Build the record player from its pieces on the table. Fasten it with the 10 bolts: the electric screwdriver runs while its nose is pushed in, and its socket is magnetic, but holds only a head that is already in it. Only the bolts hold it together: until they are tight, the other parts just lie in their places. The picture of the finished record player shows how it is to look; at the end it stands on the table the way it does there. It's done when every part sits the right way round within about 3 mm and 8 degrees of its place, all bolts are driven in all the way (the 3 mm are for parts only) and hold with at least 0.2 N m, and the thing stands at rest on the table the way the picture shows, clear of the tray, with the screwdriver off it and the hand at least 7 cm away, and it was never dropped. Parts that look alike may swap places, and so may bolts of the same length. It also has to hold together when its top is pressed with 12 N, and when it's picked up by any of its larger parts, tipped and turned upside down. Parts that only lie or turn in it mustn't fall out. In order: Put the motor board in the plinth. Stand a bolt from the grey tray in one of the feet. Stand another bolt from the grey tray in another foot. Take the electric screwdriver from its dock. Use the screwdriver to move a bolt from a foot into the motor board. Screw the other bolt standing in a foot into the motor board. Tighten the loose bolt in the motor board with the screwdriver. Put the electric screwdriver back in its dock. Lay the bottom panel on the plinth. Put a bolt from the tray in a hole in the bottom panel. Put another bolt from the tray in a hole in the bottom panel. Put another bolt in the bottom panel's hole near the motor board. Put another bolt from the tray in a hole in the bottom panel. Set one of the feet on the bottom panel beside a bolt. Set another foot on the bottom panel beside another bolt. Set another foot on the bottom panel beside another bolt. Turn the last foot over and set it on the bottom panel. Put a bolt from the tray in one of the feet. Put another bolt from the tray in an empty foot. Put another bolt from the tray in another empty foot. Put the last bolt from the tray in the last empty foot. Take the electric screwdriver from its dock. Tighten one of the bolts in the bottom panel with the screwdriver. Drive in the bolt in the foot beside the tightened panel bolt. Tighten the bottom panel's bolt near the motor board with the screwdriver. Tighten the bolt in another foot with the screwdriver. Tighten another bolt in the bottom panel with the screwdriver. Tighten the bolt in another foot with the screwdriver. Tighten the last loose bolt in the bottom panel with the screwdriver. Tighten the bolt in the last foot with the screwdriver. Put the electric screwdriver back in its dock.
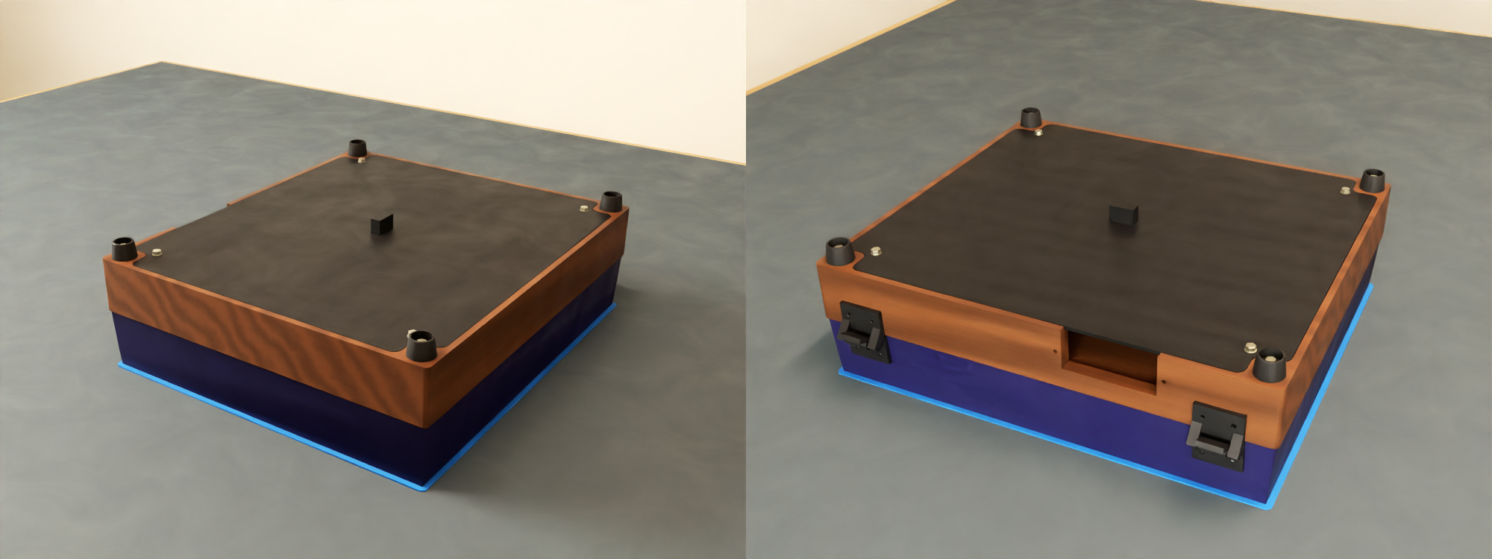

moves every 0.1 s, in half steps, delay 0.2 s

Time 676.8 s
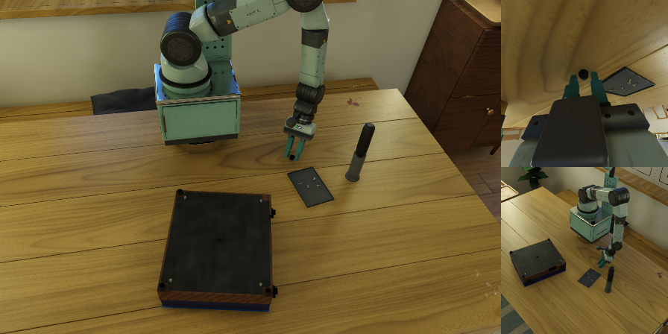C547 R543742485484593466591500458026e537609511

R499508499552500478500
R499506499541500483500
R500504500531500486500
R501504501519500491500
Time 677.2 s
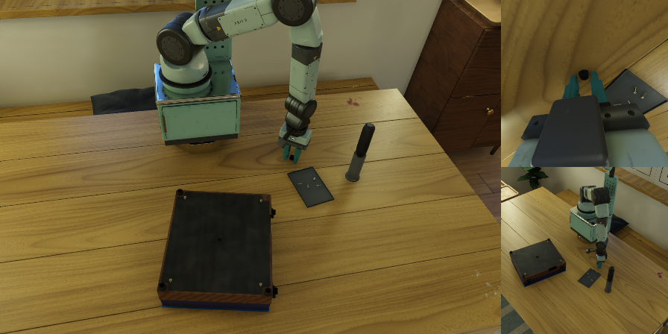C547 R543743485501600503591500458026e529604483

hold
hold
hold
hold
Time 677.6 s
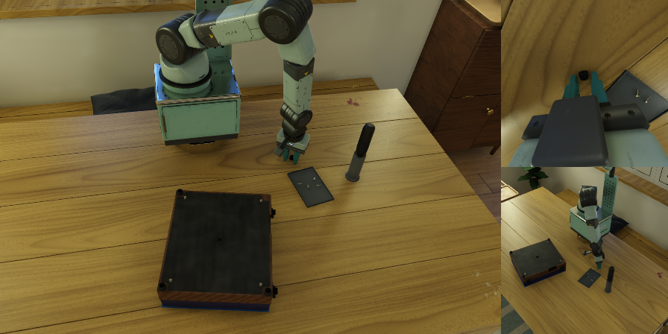C547 R543744485506599514591500458026e522606467

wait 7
R499502499
hold
R501504499
hold
R500504500
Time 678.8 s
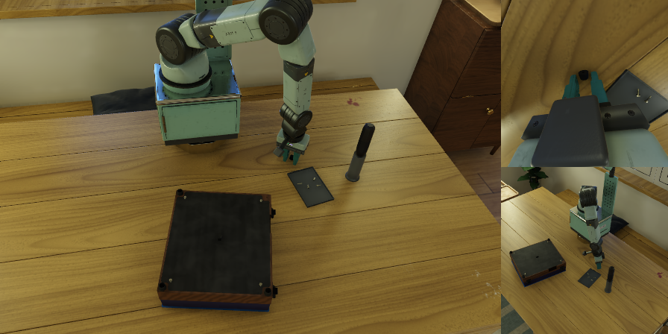C547 R542744485506599514591500458026e522607467

R499504501
R500500500
hold
hold
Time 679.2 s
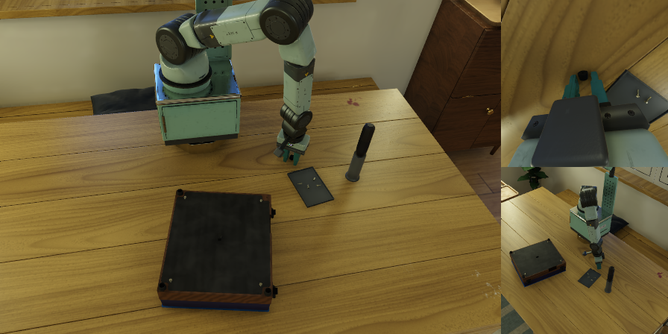C547 R543744485506599514591500458026e522607467

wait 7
R499500501500500500474
hold
R500500500
hold
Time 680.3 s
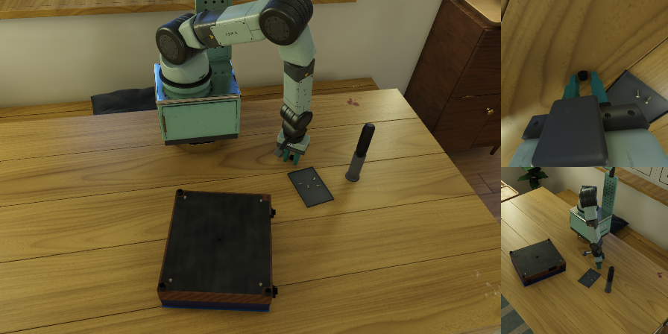C547 R543744485506599514591500458026e522607467

hold
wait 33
R500498500
R499482499
R500462497
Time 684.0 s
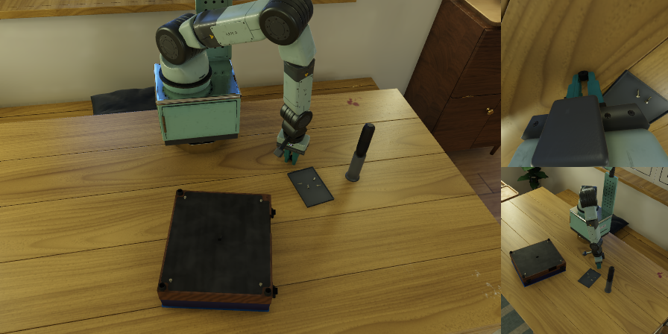C547 R543744485506599514591500458016e522607467

R501436499
R501416499
R501402499
R501394501
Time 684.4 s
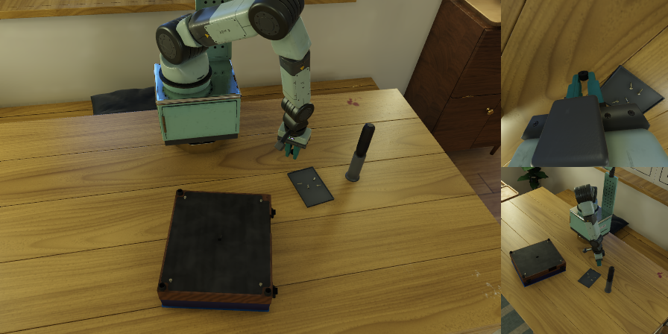C547 R543735485506599514591500458016e516602463

R501392501
R501390501
R502392496499502501500
R499398490494502502500
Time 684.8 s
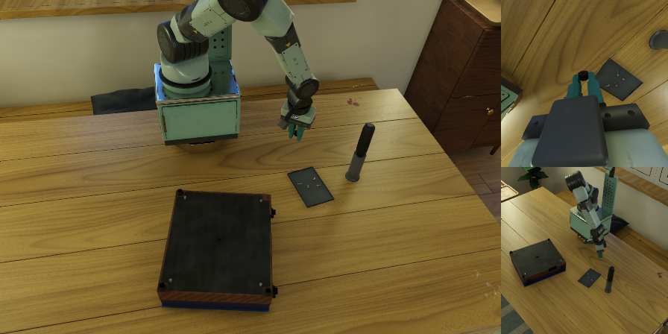C547 R543713484507599514591500458016e499589459

R496398477485506508500
R494396463475508514500
R491408444462512520500
R487420428453516526500
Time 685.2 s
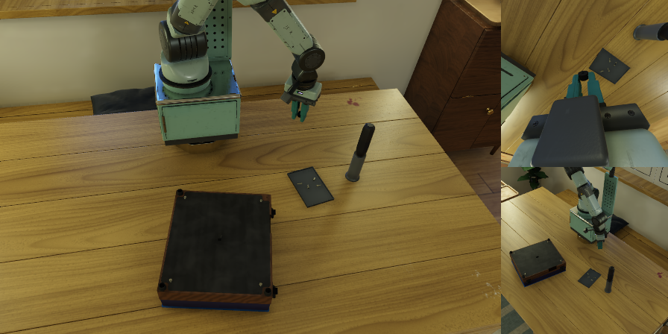C547 R542692481503600506590500456016e484577464

R484436418447520531500
R478450415444520533500
R474464416444518536500
R472474418445518538500
